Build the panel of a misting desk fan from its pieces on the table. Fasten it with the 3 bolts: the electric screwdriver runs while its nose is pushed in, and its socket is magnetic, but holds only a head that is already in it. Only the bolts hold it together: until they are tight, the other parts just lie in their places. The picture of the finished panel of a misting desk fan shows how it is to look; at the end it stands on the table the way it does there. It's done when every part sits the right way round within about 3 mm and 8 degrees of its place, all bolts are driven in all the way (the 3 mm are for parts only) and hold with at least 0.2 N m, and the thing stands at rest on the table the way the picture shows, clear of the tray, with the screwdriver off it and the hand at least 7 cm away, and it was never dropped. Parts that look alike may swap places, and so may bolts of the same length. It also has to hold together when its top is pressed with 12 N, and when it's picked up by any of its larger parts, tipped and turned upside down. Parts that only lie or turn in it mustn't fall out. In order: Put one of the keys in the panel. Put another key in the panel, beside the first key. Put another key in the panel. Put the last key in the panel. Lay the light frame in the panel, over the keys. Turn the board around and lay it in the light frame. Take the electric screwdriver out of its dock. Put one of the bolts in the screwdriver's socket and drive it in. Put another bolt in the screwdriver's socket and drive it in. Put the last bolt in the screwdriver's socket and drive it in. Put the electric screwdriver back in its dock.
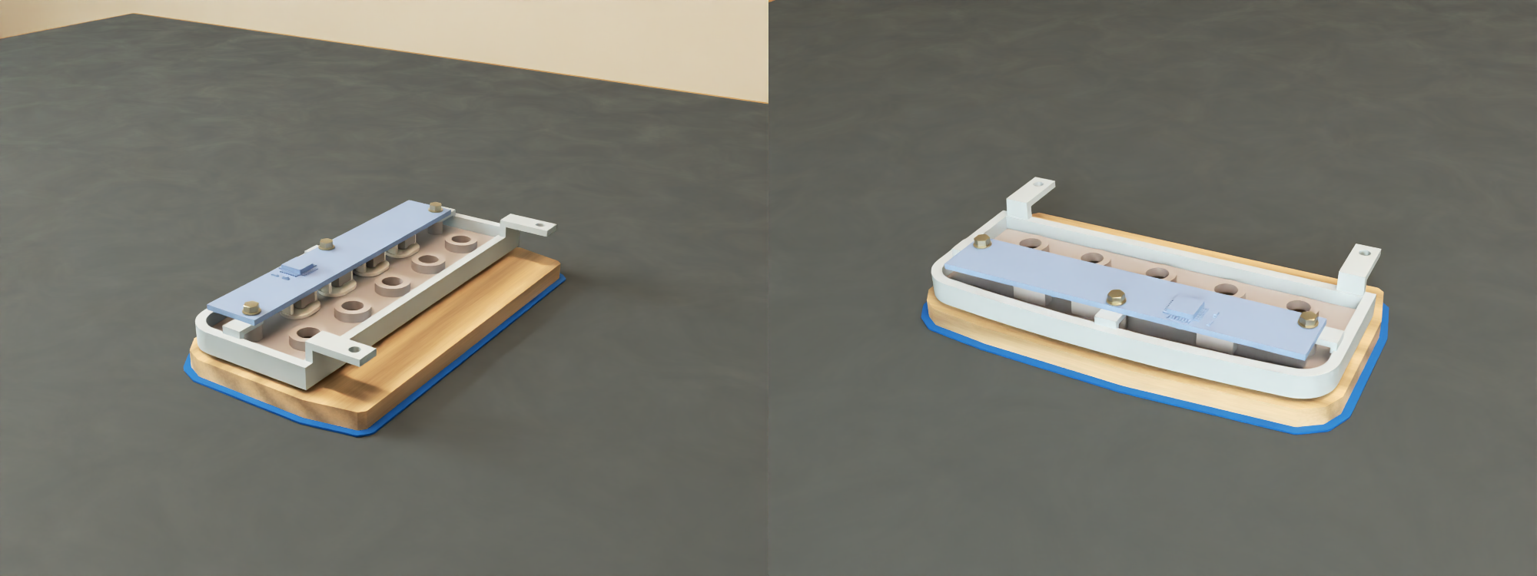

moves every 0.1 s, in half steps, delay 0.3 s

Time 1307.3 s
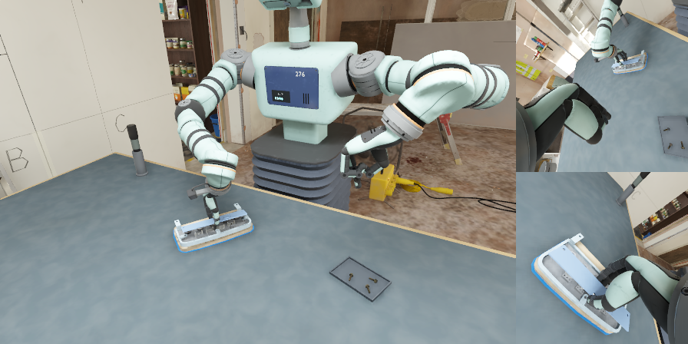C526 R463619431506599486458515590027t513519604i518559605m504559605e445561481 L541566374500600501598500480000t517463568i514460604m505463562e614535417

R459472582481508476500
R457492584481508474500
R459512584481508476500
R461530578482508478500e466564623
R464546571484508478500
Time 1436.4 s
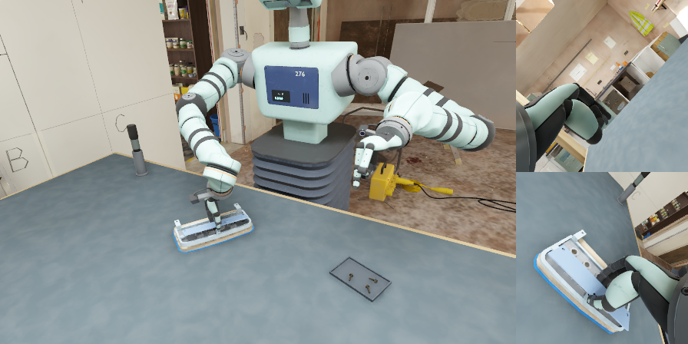C526 R464623430505599487458513590027t513520604i518559605m504559606e448556479 L541567374462582457554558561000t517463568i515460604m505463562e632569440

R500504504498500500500
R500502502
R500500502
R500500504
hold
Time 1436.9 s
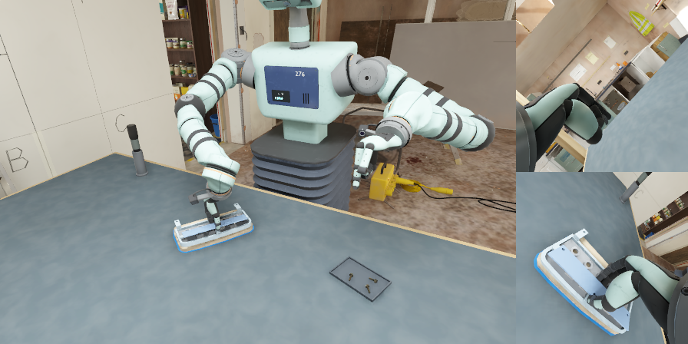C526 R463624430506599486457516589027t513520604i518559605m504559606e446557480 L541567375462582457554558561000t517463568i515460604m505463562e632569440

hold
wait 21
Rt501506499i499497499
Rt500503500i500499500m500499500
Rt500499500i501500500m500501500
Ri500501500
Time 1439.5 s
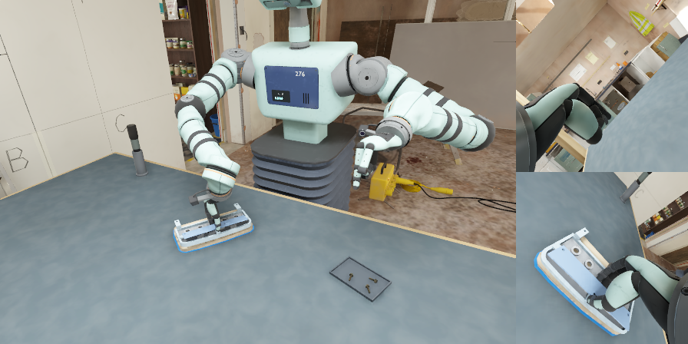C526 R463625430506599485457516589027t513520604i518559605m504559606e446558480 L541567374462582457554558561000t517463568i515460604m505463562e632569440

Rt500498500i500502500m500502500
Rt500498500i500503500m500503500
hold
Ri500501500m500502500
Rt500499500
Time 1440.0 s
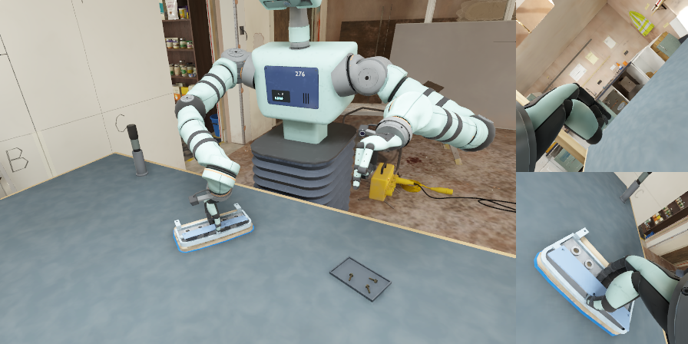C526 R463625430506599485457516589030t513518604i518561605m504561606e446558480 L541567374462582457554558561000t517463568i515460604m505463562e632569440

R500492502
R500488502
R500482504
R498474504
R498470502
R498470502
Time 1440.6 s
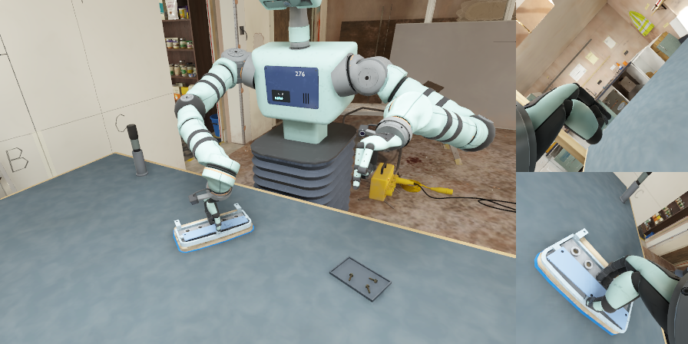C526 R463624430506599485457516589035t513516604i518563605m504563606e446557480 L541567374462582457554558561000t517463568i515460604m505463562e632569440

R500476502
R502482502
R500488502
hold
hold
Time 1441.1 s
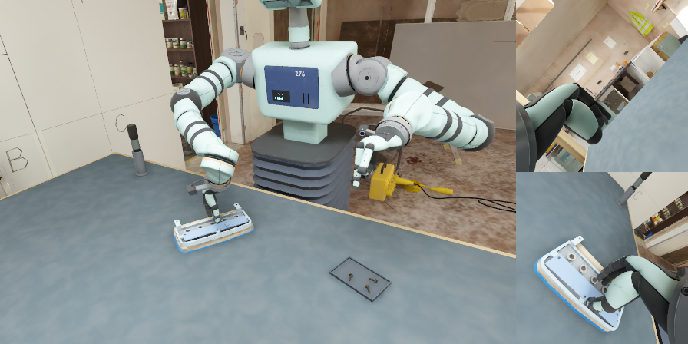C526 R463617430506599485457516589035t513516604i518563605m504563606e444552479 L541567375462582457554558561000t517463568i515460604m505463562e632569440

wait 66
Rt504502500i500501499m500500499
Rt525514498i500502496m500501498
Rt541532487i501502490m500504494
Rt540548473i501502487m500507493
Rt519552464i501504489m500507492
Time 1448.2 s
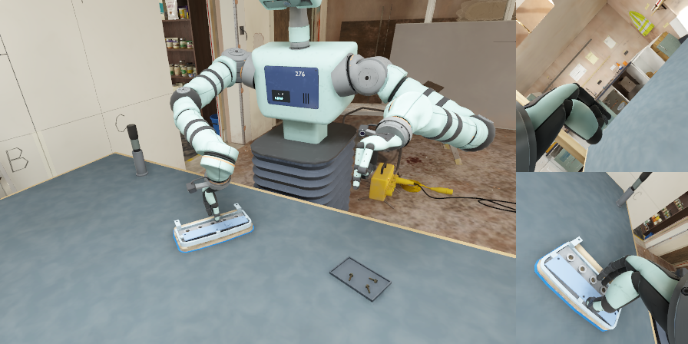C526 R463616430506599485457516589034t513516604i518563605m504563605e444552479 L541567374462582457554558561000t517463568i515460604m505463562e632569440

Rt502537473i501506494m500506495
Rt495520484i500503496m500502496
Rt496507495i500501498
Rt497503499
hold
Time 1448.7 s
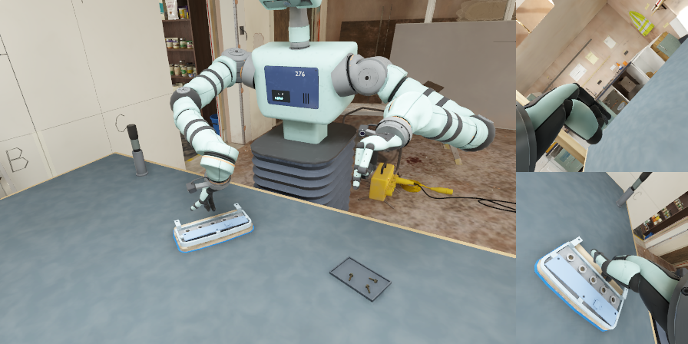C526 R463616430506599485457516589000t559573572i519566590m504570596e444552479 L541567374462582457554558561000t517463568i515460604m505463562e632569440

Rt499501500
hold
hold
hold
hold
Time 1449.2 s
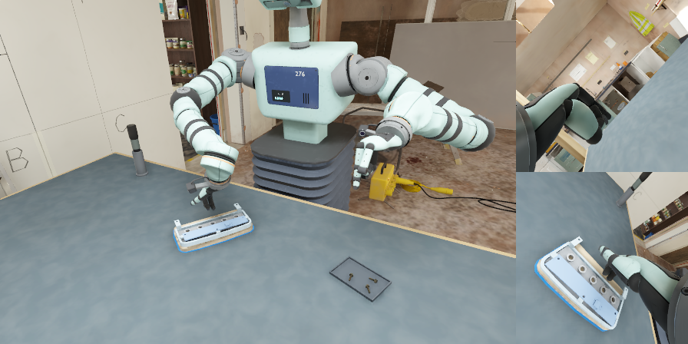C526 R463616430506599485457516589000t554580567i519567588m504571594e444552479 L541567374462582457554558561000t517463568i515460604m505463562e632569440

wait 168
R502496502498502500500
R506492497492506495500
R513488491485514490500
R522482482473526485500
R531474473464536480500
R536466468459542473500
R536458462457546469500
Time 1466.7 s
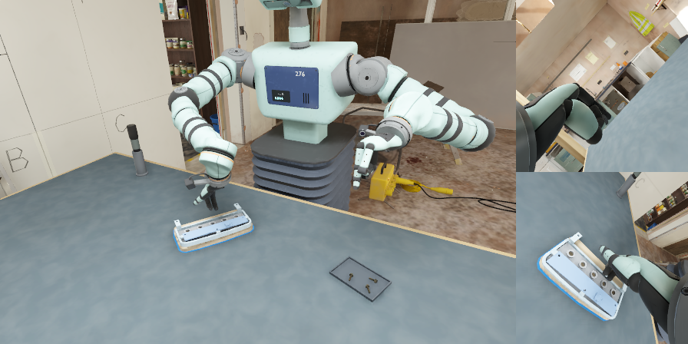C526 R466615427509597476466525590000t554580567i519567588m504571594e442552480 L541567374462582457554558561000t517463568i515460604m505463562e632569440

R532446461458546465500
R526438461458546461500
R520434462458546457500
R514428465461544455500
R507422471465542454500
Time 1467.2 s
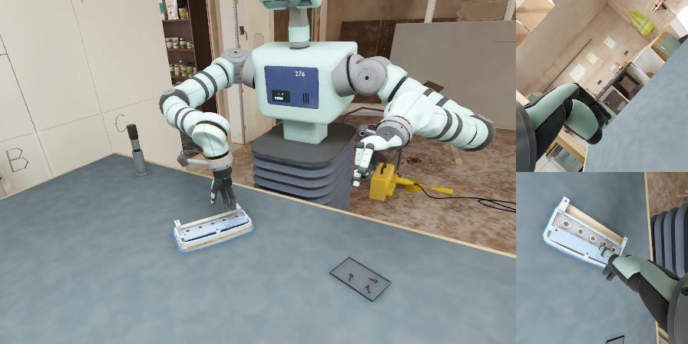C526 R475604416514576437514562577000t554580567i519567588m504571594e433554486 L541567374462582457554558561000t517463568i515460604m505463562e632569440

R499416476467542450500e480536534
R490416483470540446500
R481418490474538445500
R472420499478538441500
R465422508480536440500
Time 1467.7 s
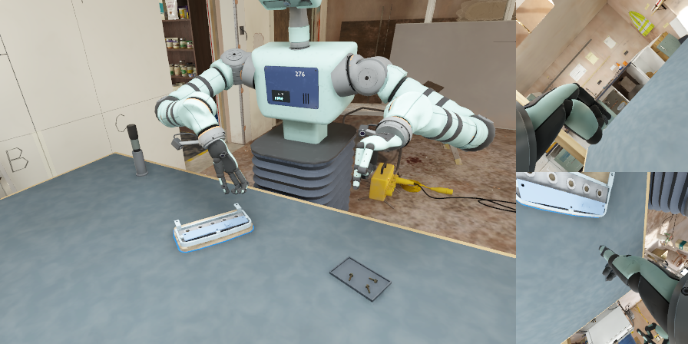C526 R478583406507545411568563538000t554581567i519567588m504571594e426561495 L541567375462582457554558561000t517463568i515460604m505463562e632569440

R458424514483534438500
R454430517485532436500
R447440520489528434500
R439450527493526433500e503548545
R432458533495526431500
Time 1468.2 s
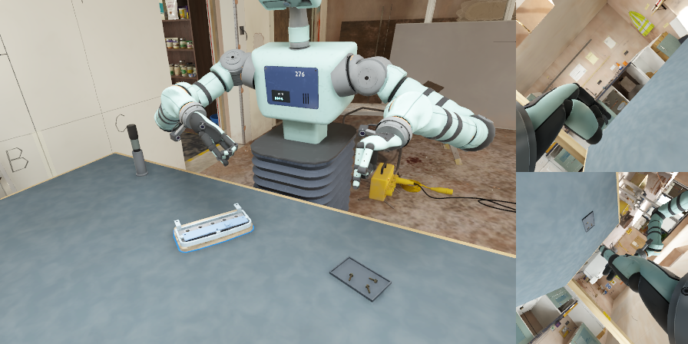C526 R468561406494528404598517499000t554581567i519567588m504571594e422570506 L541567375462582457554558561000t517463568i515460604m505463562e632569440

R427466538497524431500
R425474546499522432500
R422484552500520430500
R419494558502518430500e522548561
R419504562502516430500
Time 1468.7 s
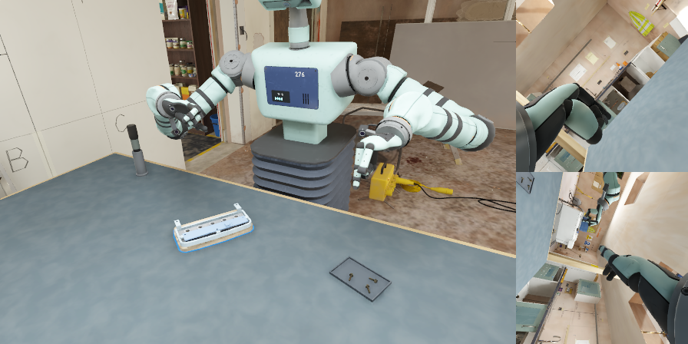C526 R450549414489530405586455476000t554581567i519567588m504571594e422582519 L541567374462582457554558561000t517463568i515460604m505463562e632569440

R419510562501514432500
R418514565501514434500
R424518570501514436500e527534561
R428522573501512438500
R430520573501510438500
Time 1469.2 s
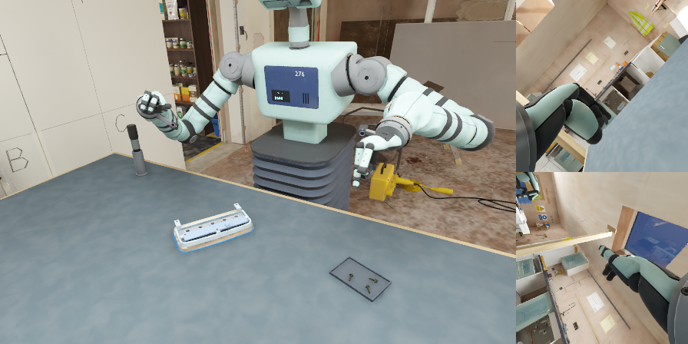C526 R428549430497537407536414465000t554581567i519567588m504571594e426593537 L541567375462582457554558561000t517463568i515460604m505463562e632569440

R431520575501510440500e526520555
R435522577500512442500
R441526578498512443500
R447528583496512447500
R452528587496512447500e540510561
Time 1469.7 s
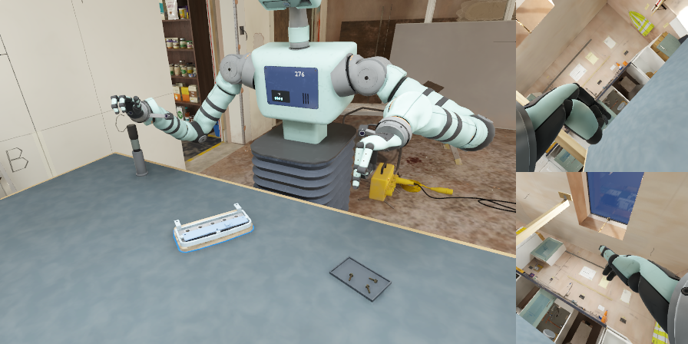C526 R409555451509535407479409464000t554581567i519567588m504571594e432599554 L541567375462582457554558561000t517463568i515460604m505463562e632569440

R452530589496512447500
R452528591496512449500
R454524593497512451500
R457516596497514451500e529486562
R465508599497516453500
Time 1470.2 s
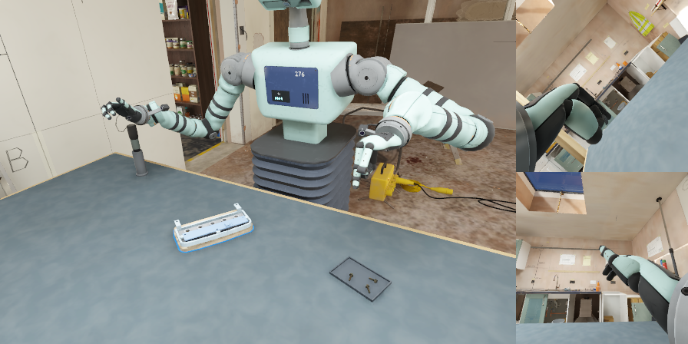C526 R394563474514525404433431472000t554581567i519567588m504571594e442602572 L541567375462582457554558561000t517463568i515460604m505463562e632569439

R473504600497516455500
R477500600495516457500
R479498600493516457500e540478557
R479498598486516458500
R480502590484516464500
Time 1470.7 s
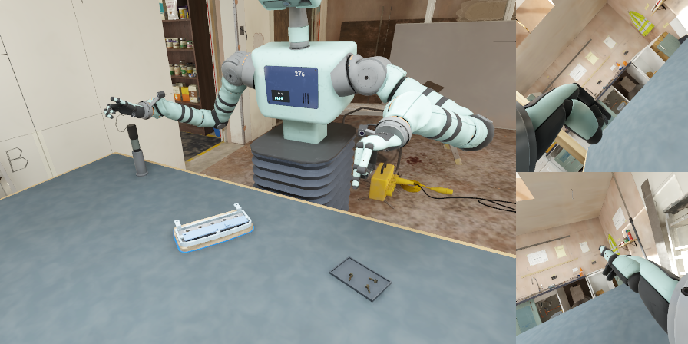C526 R384566501510517402407466485000t554581567i519567588m504571594e451597590 L541567375462582457554558561000t517463568i515460604m505463562e632569439

R482508576485514472500
R486514557488510481500
R493514531491506489500
R499512512
R502506504
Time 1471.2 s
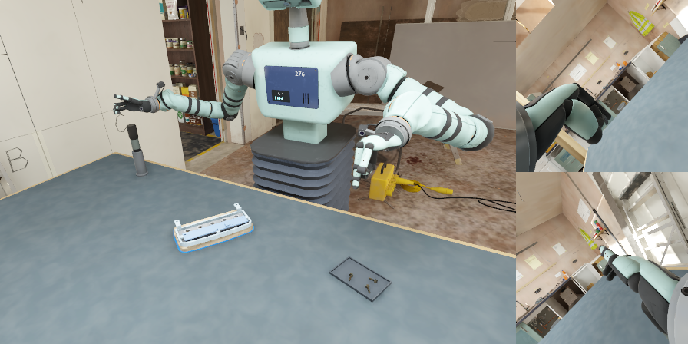C526 R379567524499502400400497501000t554581567i519567588m504571594e461592603 L541567375462582457554558561000t517463568i515460604m505463562e632569439

hold
L502496502
hold
hold
hold
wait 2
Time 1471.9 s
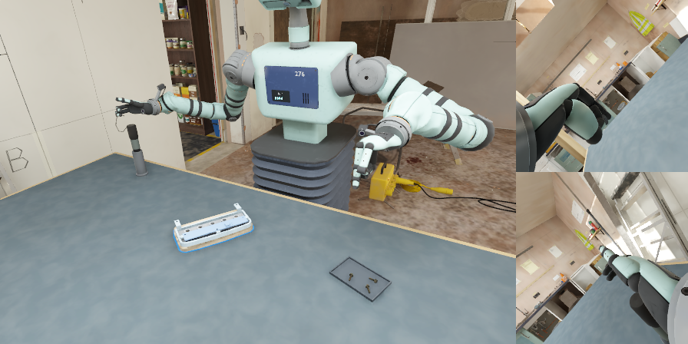C526 R378569527497500400400500503000t554581567i519567588m504571594e464593603 L541567375462582457554558561000t517463568i515460604m505463562e632569439

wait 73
R500500502
R502506500
R502518500
R502530502498502500500
R502536502
R502538500
R500538500
R500536500
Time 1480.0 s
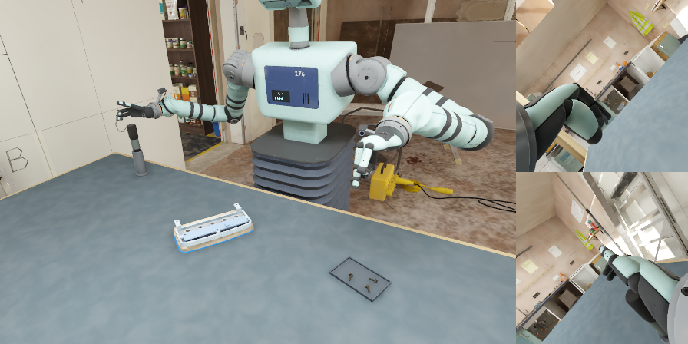C526 R378574527497499400400500503000t554581567i519567588m504571594e466595600 L541567375462582457554558561000t517463568i515460604m505463562e632569439

R502532500
R502530502
R500526502
R500518502
R500510504
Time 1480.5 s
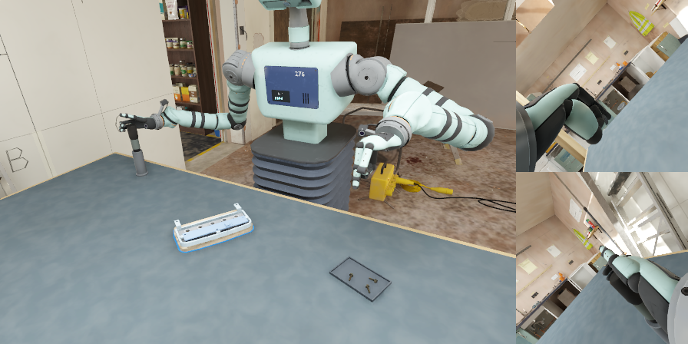C526 R378585526497499400400500503000t554581567i519567588m504571594e470601594 L541567375462582457554558561000t517463568i515460604m505463562e632569439

Rt501499500
hold
Rt499500500
Rt497501500
hold
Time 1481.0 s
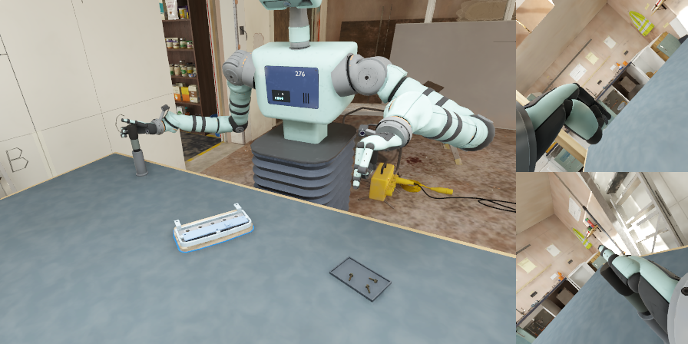C526 R378589527497499400400500503000t556579567i519567588m504571594e472603591 L541567375462582457554558561000t517463568i515460604m505463562e632569439

Rt497502500
Rt499501500i500489494m500488493
hold
Ri500490493m501489493
Ri500501500m501490492
Rm500491491
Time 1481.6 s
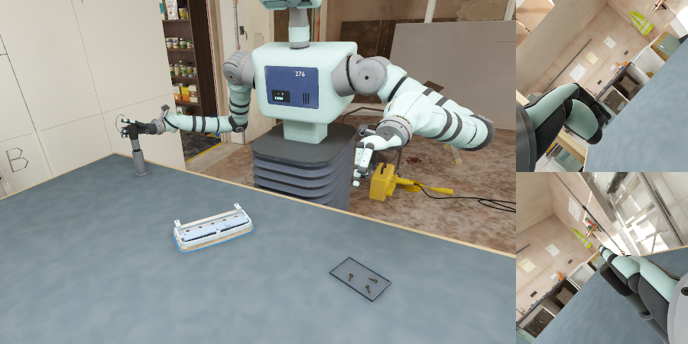C526 R378590527497499400400500503000t555580567i519562585m504564590e472603592 L541567375462582457554558561000t517463568i515460604m505463562e632569439

Ri500498499m500496497
Rm500498498
Ri500495497m500496497
Ri499494496m500495495
Ri499493495m500494494
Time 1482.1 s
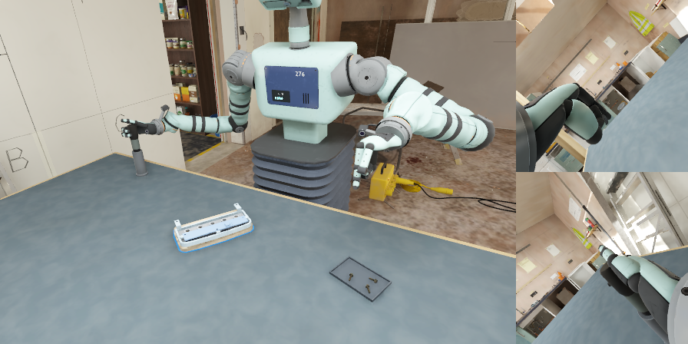C526 R378589526497499400400500503000t555580567i519559583m504554583e472603591 L541567375462582457554558561000t517463568i515460604m505463562e632569439

Ri499493494m500494493
Ri500493494m500494493
hold
Rm500495494
Ri500495494
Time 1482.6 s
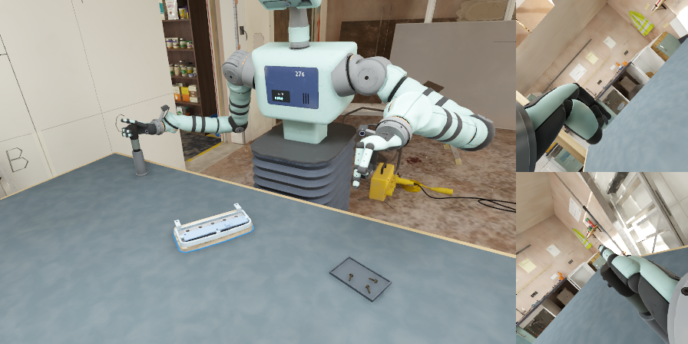C526 R378589526497499400400499503000t556580567i518554581m504551582e472603591 L541567375462582457554558561000t517463568i515460604m505463562e632569439

Ri500495494m500495494
hold
Ri500495494
Rm501495493
hold
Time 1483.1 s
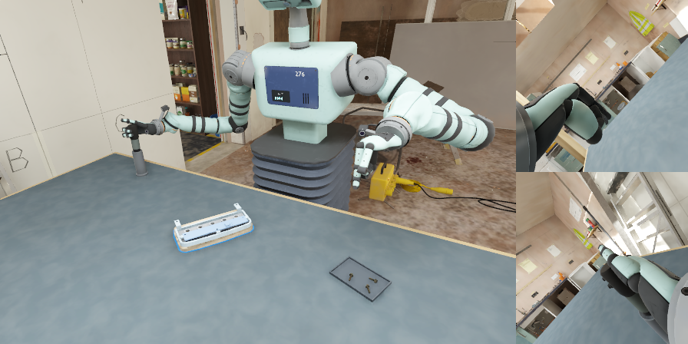C526 R378589526497498400400499503000t556580566i519552581m503550581e472603591 L541567375462582457554558561000t517463568i515460604m505463562e632569439

Ri499495494
hold
hold
hold
Ri501495494m500495493
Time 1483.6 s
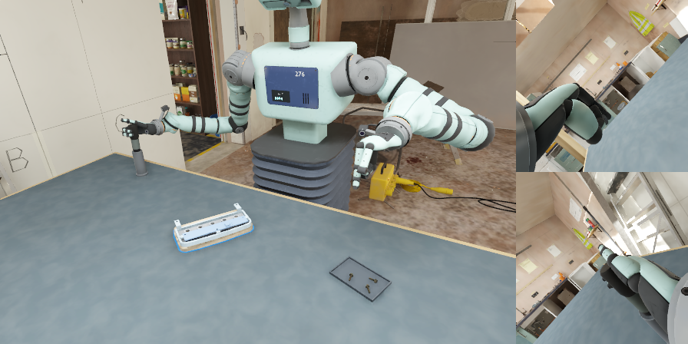C526 R378589526497498400400499503000t556579566i518551581m505549581e472603591 L541567375462582457554558561000t517463568i515460604m505463562e632569439

hold
hold
Ri500495494 Lt500499502i499496501
Lt499502517i498483504
Lt497518533i498466503
Ri499495494 Lt496538533i499457499
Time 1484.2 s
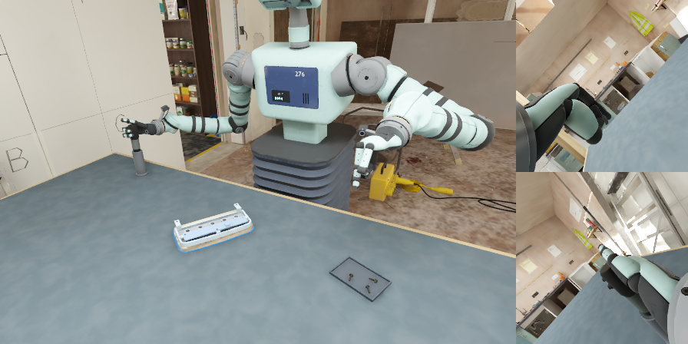C526 R378589526497498400400499503000t557579566i519551581m504548581e472603591 L541567375462582457554558561000t517463568i515460604m505463562e632569439

Lt497542520i500465496
hold
Lt499517499
hold
hold
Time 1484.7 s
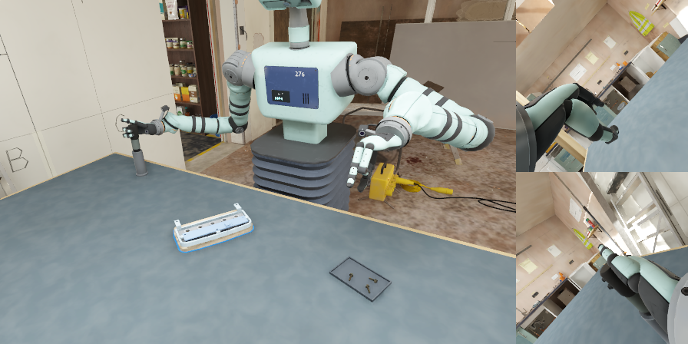C526 R378589526497498400400499503000t557579566i519550581m504548581e472603591 L541567375462582457554558561038t514493605i513422607m505463562e632569439

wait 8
L502498502t500499500i500498499
R499498506500502496500 L502502502500502498500
R497494506 L504510502502506498500t500495501i500501500
R497490508498500498500 L506520501504510496500t500490502i500506501m500500499
R497484508496500498500i500495493m501496493 L510528501505512494500t500482503i500513502m500500497
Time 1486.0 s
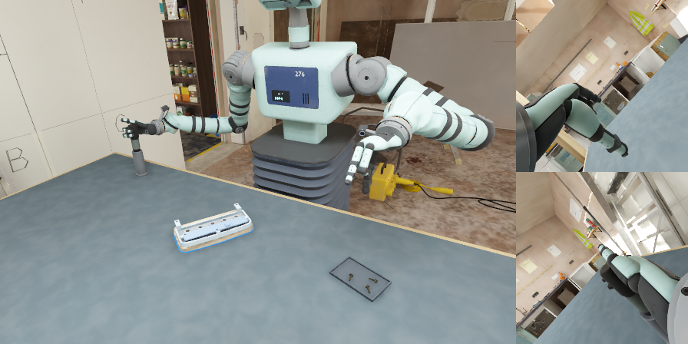C526 R378589526497498400400499503000t557579566i519550581m504548581e472603591 L541567374462582457554558561058t513510603i513415605m505463562e632569440

R495478506496502496500 L510536501507514495500t501471502i501524501
R496472504496502496500m500496493 L510540501507516495500t501473500i501522499m500500497
R496462502498500498500i499495493m500496493 L510538501507516493500t502471495i502525495m500500497
R496450502498500498500m500496493e481480524 L508538499507516493500t501485497i501510497
R498438502 L508538497505516492500t501489497i501508496m500500497
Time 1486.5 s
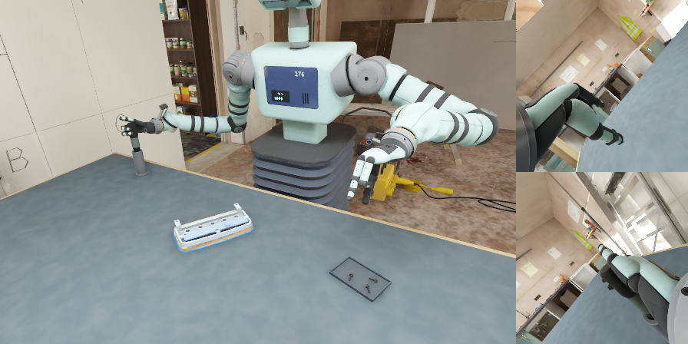C526 R377587526496494400400502503000t557579566i519548580m504546580e470603591 L542574374461585464562553558031t513492606i513433608m505463560e635565441

R502428500i498496493m500496493 L512538497505516492500t500500499i500497499
R502426500 L512538499507516493500t500497498i500501498m500500498
R504428496i498496493m500496493 L512538499505516492500t500502499i500497500m500500498
R506440483498498500500i499496493e470468521 L512540499505516490500t500498498i500502499m500500498
R510456465496496498500 L510542499505516490500t500503500i500498501m500500498
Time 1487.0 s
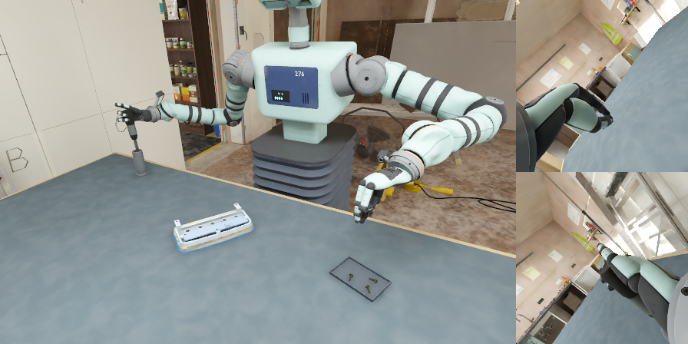C526 R376573526496492400400504504000t559578566i520546579m504543578e465596599 L545586374463589475574545550000t514466603i515455604m505463556e637558440

R515474439494494495500i500496493m500497493e469512474 L510550497505520489500t500498499i500502499m500499498
R519490420493494493500i500496493m500497493 L514558498506524487500t500503501i500498501
R518498409491494493500m500497493 L516566498506526487500t500498499i500502499
R521500404490492495500i500496493m500497493 L516574500506528485500t501496498i501504498
R521502404490490495500m500497493 L516578502504530482500t501495498i501505498
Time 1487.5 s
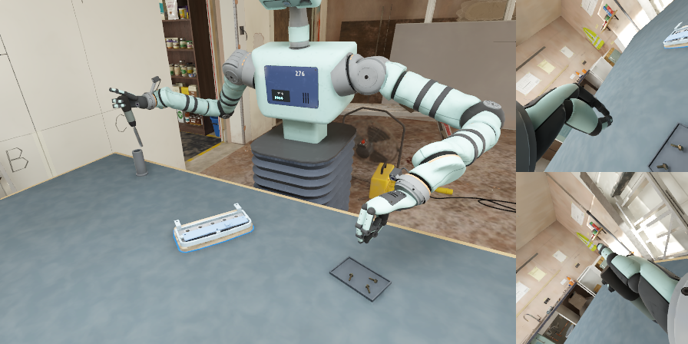C526 R378559518499489401400506500000t559578566i518544579m504540576e456590602 L548599374468593486585535538000t514467601i515454604m505463553e634562438

R521502404491492493500i500496493m500497493 L516578502504530482500i500503499
R521506404491492493500m500497493 L516570500502526484500
R521508402491492493500i500496493m500497493 L516558498502522486500
R521504404491492493500i500496492m500497493 L512538499501516488500
R525502404491492493500m500497493 L506522501501510492500
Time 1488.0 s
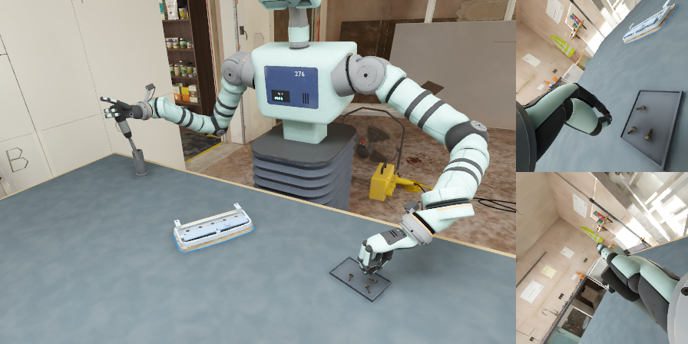C526 R383560490505479402401512492000t560578566i518542578m504538575e450604578 L552621374479598498597521514000t515465601i516456603m505462552e625572434

R528504409491490493500m500497492 L504508500
R532504411491490493500i500496492
R540506414489492493500 L502496502498500500500
R547508417487490493500m500498492e523506438
R555510422487490491500m500498492e522502450
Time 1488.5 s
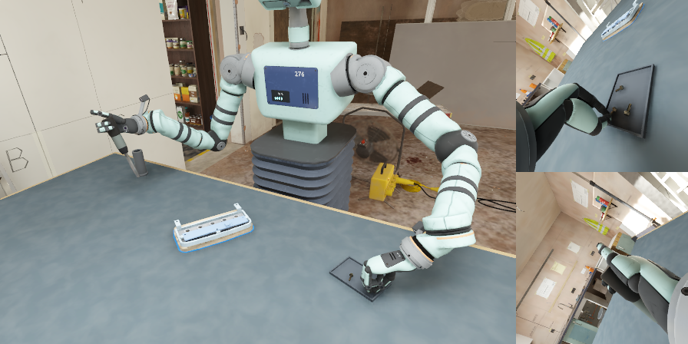C526 R389562463512468406403517482000t560578565i518541577m504536574e451610553 L555631373487599501599513501000t515465601i515456603m505462552e619576432

R560510426487490491500i500497492
R562506426487490491500m500498492 L500496504
R563506424487488491500i500497492
R563506424485488490500
R562506426485490490500m501498492
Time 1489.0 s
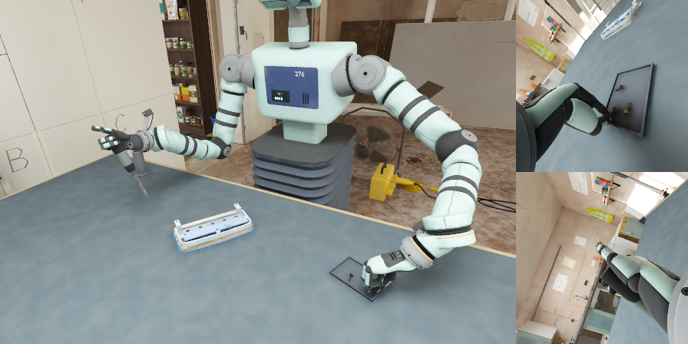C526 R402565439517455412407521471000t560578565i518539577m504535573e457611537 L555631373488599501599512501000t515465601i515456603m505462552e619576432

R568504433485490490500i500497492
R575502442485490492500
R583500457487490493500m500498492
R590498468487490491500i500497491
R595494476485490490500e526498485
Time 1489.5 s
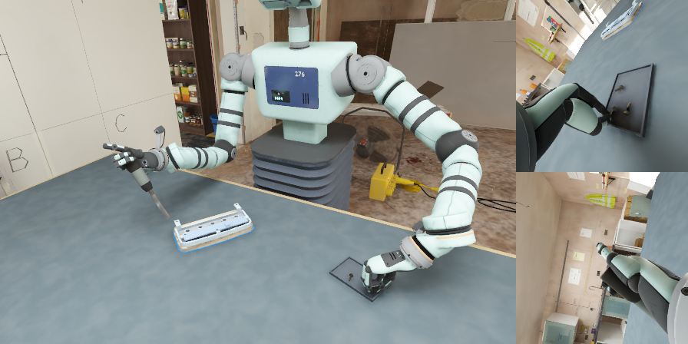C526 R420567418521441422412524458000t560578565i518538577m504534572e463609524 L555631373488599501599512501000t515465601i515456603m505462552e619576432

R599492481485490490500m500498492e511496487
R596494482485490490500i500497491
R595496480485488490500m500498492e486488476
R593496480485488492500m501499492e475482469
R584500483487492493500m501499491e488480464
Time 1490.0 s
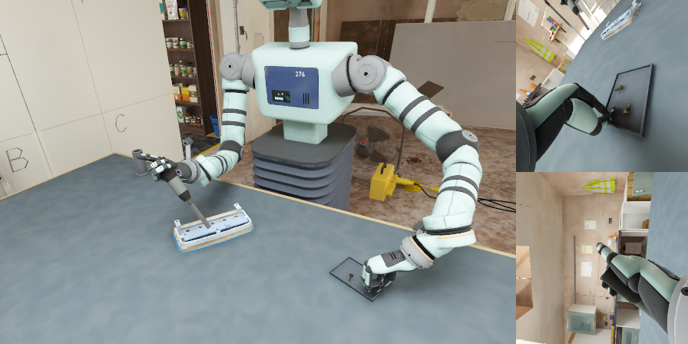C526 R446567408522428434419524447000t560578565i518537576m504532571e469608518 L555631373488599501599512501000t515465601i515456603m505462552e619576432

R568506487489494493500i500497491
R547512491492494495500e495484473
R526512497496496498500m500499491
R510508499498498500500
hold
